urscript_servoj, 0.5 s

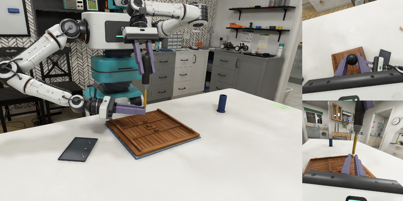R joints 21 58 -61 113 2 15 -137, 425 -53 121, 45 88 -11, 89 -46 -1, 14. L joints 106 8 -85 107 -102 94 -88, 441 -46 289, 49 -5 -87, -11 -99 0, 34. Torso joints 348. Base. Camera 1107 -431 457, -80 49 -35, 51 86 3
servoj([0.3678, 1.0194, -1.0701, 1.9700, 0.0353, 0.2629, -2.3930]) # right
rq_move(228) # right
servoj([1.8482, 0.1417, -1.4858, 1.8656, -1.7827, 1.6326, -1.5316]) # left
rq_move(187) # left
set_torso([0.348])
set_base([0.000, 0.000, 0.0000])

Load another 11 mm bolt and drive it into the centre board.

servoj([0.4832, 1.1341, -1.1654, 2.0013, 0.0206, 0.2453, -2.2632]) # right
servoj([1.8469, 0.1437, -1.4830, 1.8746, -1.7829, 1.6283, -1.5406]) # left
rq_move(254) # left
